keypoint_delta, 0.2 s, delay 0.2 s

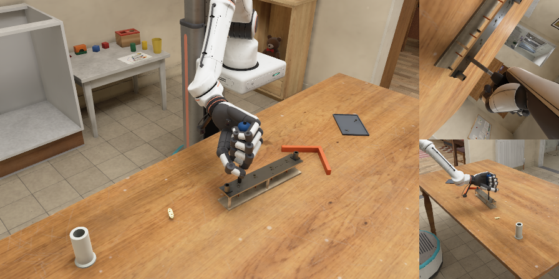R 63 557 717, -23 17 -96, 96 18 -19, 0, tips 49 92 145, 30 59 90, 8 56 92, -14 51 86, -30 48 82. Base. Camera 717, 1 55 84, 100 -1 0

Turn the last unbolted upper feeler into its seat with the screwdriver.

R508500492500501500500501500t500500500i500503497m500510494r499509493l499507491 B500500500
